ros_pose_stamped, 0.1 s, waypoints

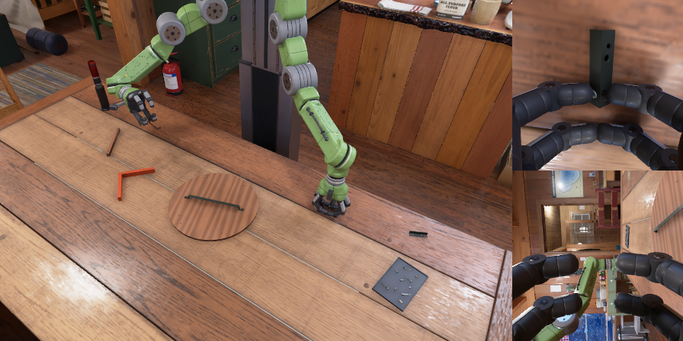R 420 -171 984, 25 97 -2, 0 -2 -100, 26, tips 18 -21 131, 18 21 130, -18 21 130, -18 -21 131. L 284 492 757, 0 0 -100, -15 99 0, 9, tips 18 14 130, 18 -11 130, -18 -6 130, -18 6 130. Base. Camera 1108 758 1710, -61 -42 -68, -56 83 0
right_pose: {position: {x: 0.4203, y: -0.1713, z: 0.9837}, orientation: {x: -0.707, y: 0.090, z: -0.091, w: 0.696}}
right_gripper: {position: 0.0262}
right_thumb: {thumb_x: 0.0184, thumb_y: -0.0211, thumb_z: 0.1305}
right_index: {index_x: 0.0184, index_y: 0.0211, index_z: 0.1302}
right_middle: {middle_x: -0.0184, middle_y: 0.0209, middle_z: 0.1304}
right_ring: {ring_x: -0.0184, ring_y: -0.0210, ring_z: 0.1306}
left_pose: {position: {x: 0.2843, y: 0.4920, z: 0.7571}, orientation: {x: -0.074, y: 0.997, z: -0.002, w: 0.001}}
left_gripper: {position: 0.0091}
left_thumb: {thumb_x: 0.0184, thumb_y: 0.0136, thumb_z: 0.1303}
left_index: {index_x: 0.0184, index_y: -0.0115, index_z: 0.1296}
left_middle: {middle_x: -0.0184, middle_y: -0.0062, middle_z: 0.1300}
left_ring: {ring_x: -0.0184, ring_y: 0.0063, ring_z: 0.1299}
base: {forward: 0.0000, left: 0.0000, turn_left: 0.000}

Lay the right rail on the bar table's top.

right_pose: {position: {x: 0.4202, y: -0.1704, z: 0.9839}, orientation: {x: -0.710, y: 0.086, z: -0.095, w: 0.693}}
right_gripper: {position: 0.0260}
right_thumb: {thumb_x: 0.0184, thumb_y: -0.0202, thumb_z: 0.1312}
right_index: {index_x: 0.0184, index_y: 0.0212, index_z: 0.1302}
right_middle: {middle_x: -0.0184, middle_y: 0.0206, middle_z: 0.1303}
right_ring: {ring_x: -0.0184, ring_y: -0.0211, ring_z: 0.1305}
left_pose: {position: {x: 0.2842, y: 0.4912, z: 0.7608}, orientation: {x: -0.073, y: 0.997, z: 0.004, w: 0.000}}
left_gripper: {position: 0.0000}
left_thumb: {thumb_x: 0.0184, thumb_y: 0.0109, thumb_z: 0.1291}
left_index: {index_x: 0.0184, index_y: -0.0072, index_z: 0.1286}
left_middle: {middle_x: -0.0184, middle_y: -0.0025, middle_z: 0.1282}
left_ring: {ring_x: -0.0184, ring_y: 0.0037, ring_z: 0.1285}
base: {forward: 0.0001, left: -0.0007, turn_left: 0.000}
